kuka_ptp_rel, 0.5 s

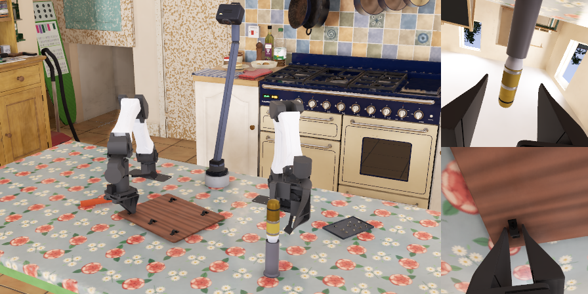R joints 24 33 84 61 92 39, 402 -121 782, 5 -1 -100, 25 97 0, 22. L joints -37 2 149 -58 56 -1, 447 473 890, 100 5 -4, -5 100 -1, 75. Camera 1764 1012 1600, -83 -47 -32, -49 87 -1

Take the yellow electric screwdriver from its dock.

L: PTP_REL {A1 4.98, A2 9.16, A3 -9.10, A4 -0.16, A5 4.73, A6 0.23}
L: GRIP(74.7)
